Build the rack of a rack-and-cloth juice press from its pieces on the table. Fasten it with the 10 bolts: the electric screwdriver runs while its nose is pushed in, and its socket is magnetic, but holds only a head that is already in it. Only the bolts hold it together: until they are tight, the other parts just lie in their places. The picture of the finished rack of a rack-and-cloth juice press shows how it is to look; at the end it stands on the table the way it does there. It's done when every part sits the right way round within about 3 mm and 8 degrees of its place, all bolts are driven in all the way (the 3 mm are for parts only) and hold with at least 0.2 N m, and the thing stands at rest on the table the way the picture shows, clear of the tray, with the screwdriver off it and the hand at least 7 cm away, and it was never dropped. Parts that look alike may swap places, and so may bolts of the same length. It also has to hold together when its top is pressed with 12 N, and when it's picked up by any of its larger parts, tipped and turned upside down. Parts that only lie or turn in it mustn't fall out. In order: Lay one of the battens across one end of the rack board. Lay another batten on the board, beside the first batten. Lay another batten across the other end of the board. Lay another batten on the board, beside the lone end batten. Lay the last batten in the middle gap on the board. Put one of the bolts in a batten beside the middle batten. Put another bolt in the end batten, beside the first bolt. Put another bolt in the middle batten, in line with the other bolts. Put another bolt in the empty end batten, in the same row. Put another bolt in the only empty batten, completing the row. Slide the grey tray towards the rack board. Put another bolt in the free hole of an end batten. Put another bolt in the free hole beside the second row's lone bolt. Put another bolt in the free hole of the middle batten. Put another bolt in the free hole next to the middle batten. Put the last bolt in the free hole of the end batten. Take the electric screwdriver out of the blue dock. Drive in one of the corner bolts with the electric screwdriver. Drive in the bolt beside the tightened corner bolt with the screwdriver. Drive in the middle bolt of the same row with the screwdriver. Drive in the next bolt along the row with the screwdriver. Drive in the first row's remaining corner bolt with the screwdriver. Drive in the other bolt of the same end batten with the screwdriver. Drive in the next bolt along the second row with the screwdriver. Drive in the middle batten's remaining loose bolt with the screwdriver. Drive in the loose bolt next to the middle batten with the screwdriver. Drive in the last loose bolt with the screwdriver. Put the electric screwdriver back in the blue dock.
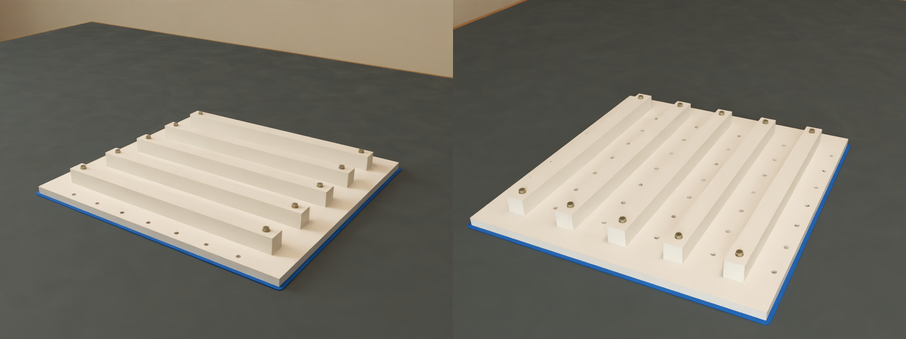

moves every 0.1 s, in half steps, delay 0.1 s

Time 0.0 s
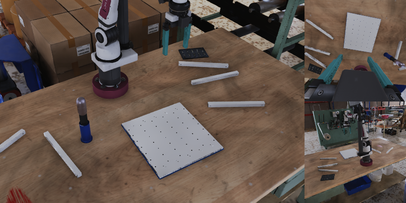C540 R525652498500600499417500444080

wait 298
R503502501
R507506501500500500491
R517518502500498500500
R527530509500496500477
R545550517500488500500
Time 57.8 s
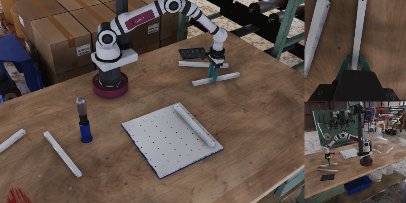C540 R583740572501600500535500406030

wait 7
R500500500500500500470
hold
hold
hold
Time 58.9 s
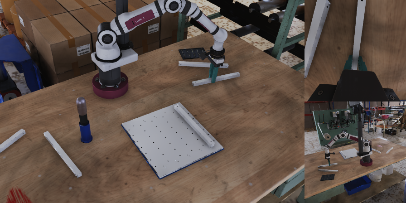C540 R583740572501600500535500406017

hold
R499496498
R499492498
R499484498
R500478500
R500476500
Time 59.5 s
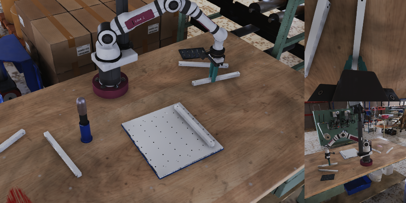C540 R583739572501600500535500406017

R501480502
R501488502
hold
hold
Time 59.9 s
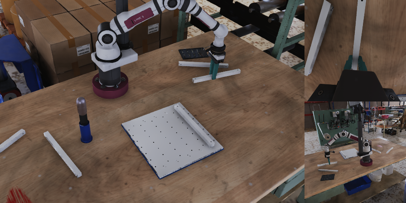C540 R583735572501600500535500406017

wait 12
R500498500
R501490497
R500482496
R492470484500504500500
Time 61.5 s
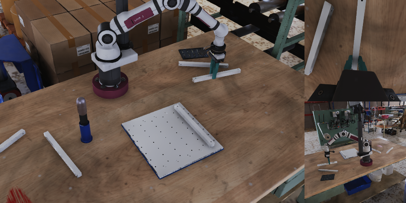C540 R583734571501600500535500406017

R483464471500508500500
R472466449500518500500
R463476433499528503500
R458486427499536503500
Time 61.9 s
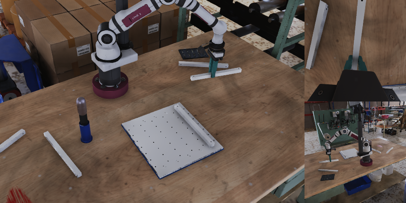C540 R579727564502600500527500404017

R458490427498538501500
R456494428498538501500
R456496428499538503500
R457496425499540503500
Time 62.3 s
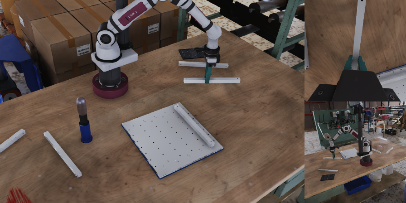C540 R570725549501600500500500400017

R458494423498540501500
R457494425498540501500
R458496427498538501500
R456500428499538503500
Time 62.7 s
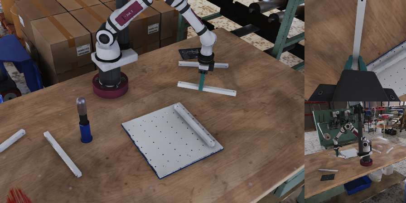C540 R561724534501600500473500404017

R456502428498538501500
R457502425498540501500
R459502425498540501500
R459504425499540503500
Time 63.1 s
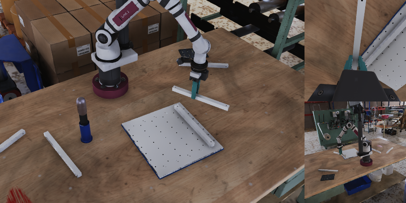C540 R553724519501600500448500415017

R459506425498538501500
R459504425498538501500
R458502427498538501500
R455506426498538501500
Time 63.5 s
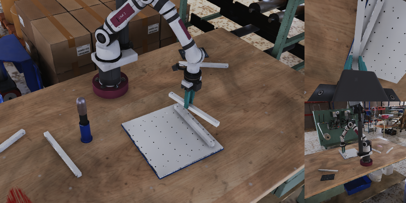C540 R544725504501600500426500432017

R454516425498534501500
R462532439498524501500
R473544457498512501500
R487540480
